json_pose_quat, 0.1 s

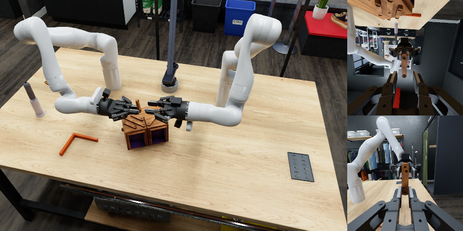R 488 -34 266, 0 100 9, 100 0 -5, 13. L 491 47 300, 1 -100 -8, 100 1 -5, 35. Camera 1250 296 1046, -69 -15 -70, -22 98 1
{"right": {"position": [0.488, -0.034, 0.266], "rotation": [0.534, -0.489, -0.465, -0.509], "gripper": 0.013}, "left": {"position": [0.491, 0.047, 0.300], "rotation": [0.468, 0.504, 0.534, -0.492], "gripper": 0.035}}

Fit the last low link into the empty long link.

{"right": {"gripper": 0.000}, "left": {"position": [0.490, 0.038, 0.300]}}
